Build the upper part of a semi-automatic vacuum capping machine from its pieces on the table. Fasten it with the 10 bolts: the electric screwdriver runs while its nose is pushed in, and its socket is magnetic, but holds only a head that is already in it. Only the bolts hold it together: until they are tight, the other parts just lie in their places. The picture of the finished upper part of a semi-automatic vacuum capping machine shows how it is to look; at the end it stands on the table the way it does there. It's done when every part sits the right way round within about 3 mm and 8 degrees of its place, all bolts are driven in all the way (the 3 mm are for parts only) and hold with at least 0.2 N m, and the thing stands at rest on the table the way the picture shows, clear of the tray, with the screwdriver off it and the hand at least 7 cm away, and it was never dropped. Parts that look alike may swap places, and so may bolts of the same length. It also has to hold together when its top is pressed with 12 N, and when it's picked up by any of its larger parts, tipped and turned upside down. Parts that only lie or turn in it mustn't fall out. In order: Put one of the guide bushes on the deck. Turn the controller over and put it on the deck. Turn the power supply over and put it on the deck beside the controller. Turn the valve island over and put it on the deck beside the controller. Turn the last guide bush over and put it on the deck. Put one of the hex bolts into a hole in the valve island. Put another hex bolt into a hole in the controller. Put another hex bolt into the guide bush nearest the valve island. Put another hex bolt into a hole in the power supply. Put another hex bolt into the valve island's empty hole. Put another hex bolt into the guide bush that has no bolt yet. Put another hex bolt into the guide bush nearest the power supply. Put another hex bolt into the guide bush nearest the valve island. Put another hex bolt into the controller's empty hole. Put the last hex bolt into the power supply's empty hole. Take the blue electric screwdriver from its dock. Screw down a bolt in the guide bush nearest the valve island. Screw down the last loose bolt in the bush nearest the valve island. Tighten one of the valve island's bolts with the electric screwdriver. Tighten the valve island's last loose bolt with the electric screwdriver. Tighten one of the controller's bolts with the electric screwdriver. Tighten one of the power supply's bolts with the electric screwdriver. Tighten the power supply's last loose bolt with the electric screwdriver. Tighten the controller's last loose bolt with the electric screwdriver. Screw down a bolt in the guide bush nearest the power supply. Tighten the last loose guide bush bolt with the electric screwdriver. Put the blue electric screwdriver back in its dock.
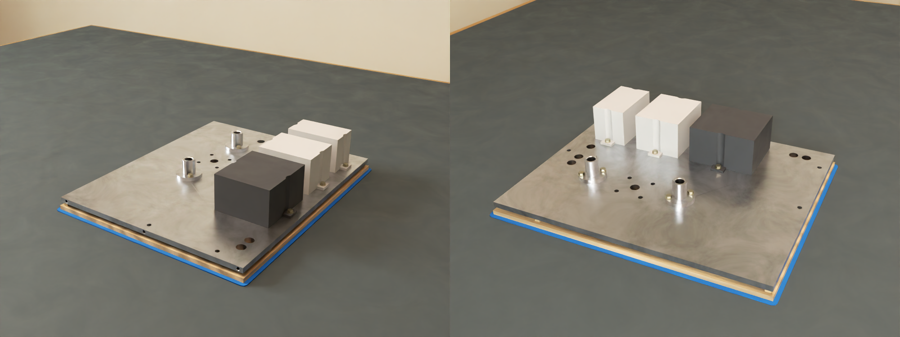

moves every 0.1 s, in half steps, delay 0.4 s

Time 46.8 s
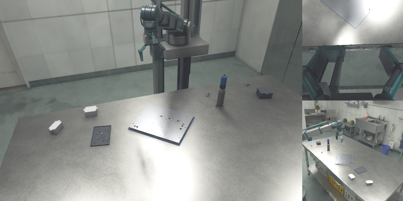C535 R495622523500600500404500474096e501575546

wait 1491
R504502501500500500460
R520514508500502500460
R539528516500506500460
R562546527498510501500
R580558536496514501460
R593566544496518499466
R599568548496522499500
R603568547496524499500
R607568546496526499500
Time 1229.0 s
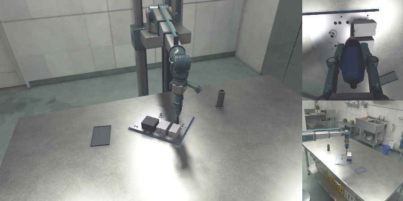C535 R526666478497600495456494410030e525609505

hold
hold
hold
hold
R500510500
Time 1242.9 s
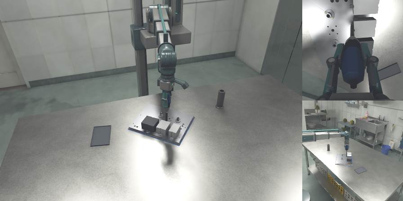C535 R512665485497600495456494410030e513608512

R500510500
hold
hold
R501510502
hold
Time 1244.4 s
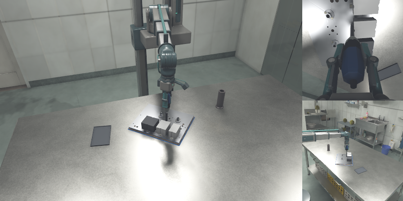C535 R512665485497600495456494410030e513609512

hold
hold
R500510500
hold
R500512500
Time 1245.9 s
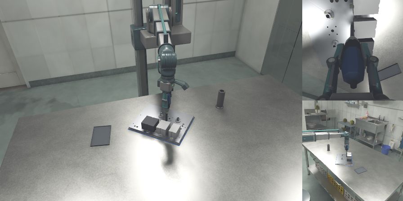C535 R512666485497600495456494410030e513609512

R500512500
hold
hold
hold
R501510502
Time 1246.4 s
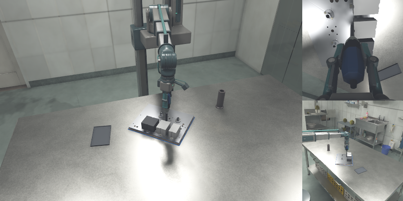C535 R512666485497600495456494410030e513609512

hold
hold
R500512500
hold
hold
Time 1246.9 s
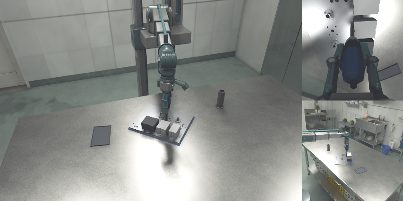C535 R512666485497600495456494410030e513609513

hold
hold
hold
hold
hold
hold
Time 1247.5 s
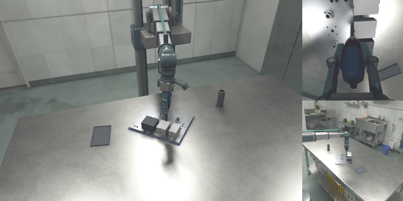C535 R512666485497600495456494410030e513609513

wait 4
R501498502
R502476506504500499500
R517464518505500496500
R537462534506500494500
R550470542506500494500
R554484539506500494500
R546498529
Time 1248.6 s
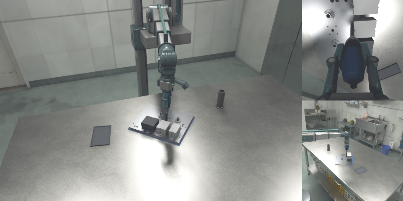C535 R513664486497600496456496410030e513607513

R536506519
R525506511
R512504504
hold
hold
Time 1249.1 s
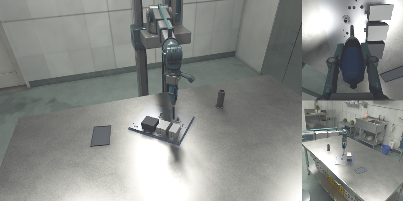C535 R522660493501600500456500410030e519604518

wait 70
R503502501
R503506501
R503506501
hold
hold
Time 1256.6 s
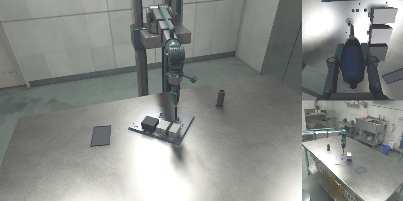C535 R524661493501600500456500410030e520605518

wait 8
R500500500
R500504500
R500508500
R500510500
R500510500
R500514500
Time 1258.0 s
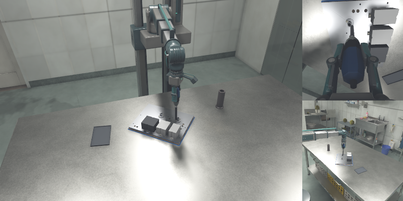C535 R524662493501600500456500410030e521606518

R500512500
R500508500
hold
R500506500
R500508500
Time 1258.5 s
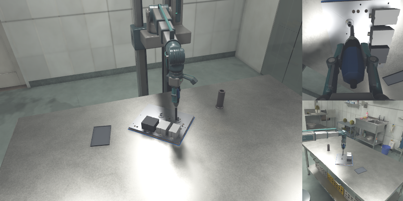C535 R524664493502600500456501410030e521607518

R500510500
hold
hold
R500508500
hold
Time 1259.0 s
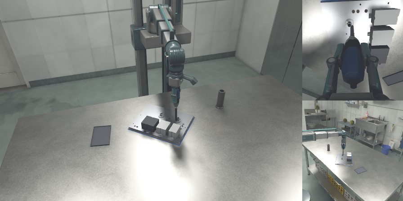C535 R524664493501600500456500410030e521607518

R500510500
hold
R500510500
hold
R500510500
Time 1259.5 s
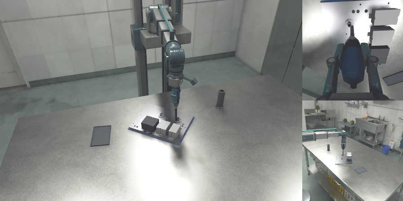C535 R524664493501600500456500410030e521607518

hold
R500510500
hold
R500510500
hold
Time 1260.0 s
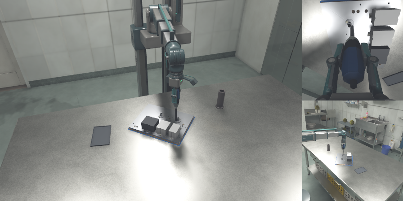C535 R524665493501600500456500410030e521608518

R500510500
hold
R500510500
hold
R500510500
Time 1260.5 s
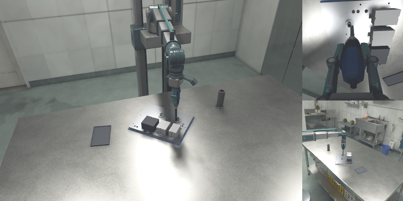C535 R524665493501600500456500410030e521608518

hold
R500510500
hold
R500512500
hold
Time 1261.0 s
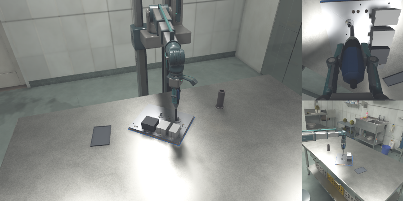C535 R524665493501600500456500410030e521608518

R500510500
hold
hold
R500510500
hold
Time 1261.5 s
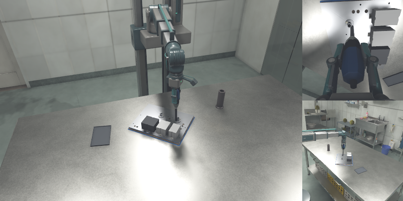C535 R524665493501600500456500410030e521608518

R500512500
hold
R500510500
hold
R500510500
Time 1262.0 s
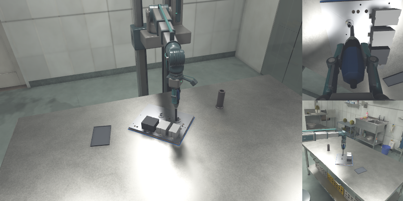C535 R524665493501600500456500410030e521608518

hold
hold
R500512500
hold
R500510500
